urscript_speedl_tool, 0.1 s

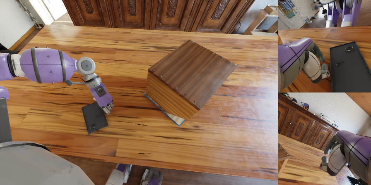R 487 236 233, 7 85 52, 30 -52 80, 1, tips 18 35 107, 18 59 108, 6 43 74, -10 40 66. L -172 515 206, -8 99 -13, -70 4 72, 1, tips 17 -35 106, 18 -59 108, 6 -44 74, -10 -40 66. Base. Head 21 59. Camera 538, 0 86 51, 100 0 0

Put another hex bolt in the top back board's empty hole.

speedl(in_tool([0.000, 0.000, 0.000, 0.00, 0.00, 0.00]), a=5) # right
rq_move(251) # right
set_thumb([0.000, 0.000, 0.000]) # right
set_index([0.000, 0.000, 0.000]) # right
set_middle([0.000, 0.000, 0.000]) # right
set_ring([0.000, 0.000, 0.000]) # right
speedl(in_tool([0.043, 0.005, 0.013, -0.01, 0.15, 0.26]), a=5) # left
rq_move(250) # left
set_thumb([0.000, 0.000, 0.000]) # left
set_index([0.000, 0.000, 0.000]) # left
set_middle([0.000, 0.000, 0.000]) # left
set_ring([0.000, 0.000, 0.000]) # left
set_base([0.000, 0.000, 0.00])
set_head([0.00, 0.00])
